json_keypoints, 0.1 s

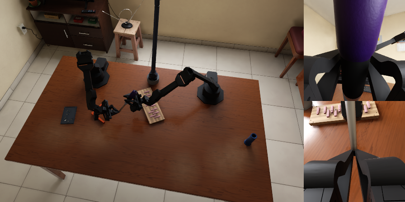R 406 -180 103, -34 63 -70, 89 46 -1, 2. L 374 -118 244, 38 -72 58, -89 -46 0, 29. Camera 1114 200 1395, -54 -10 -83, -18 98 -1
{"right": {"points": [446.5, -256.5, 187.0, 396.3, -185.4, 103.6, 416.1, -175.2, 103.4]}, "left": {"points": [328.5, -31.2, 173.8, 352.1, -129.0, 243.7, 395.9, -106.1, 243.6]}}

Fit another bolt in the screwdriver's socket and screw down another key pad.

{"right": {"points": [446.5, -256.6, 187.0, 397.4, -185.0, 103.5, 415.2, -175.9, 103.3]}, "left": {"points": [328.7, -31.2, 173.8, 356.5, -126.7, 243.8, 391.4, -108.4, 243.7]}}
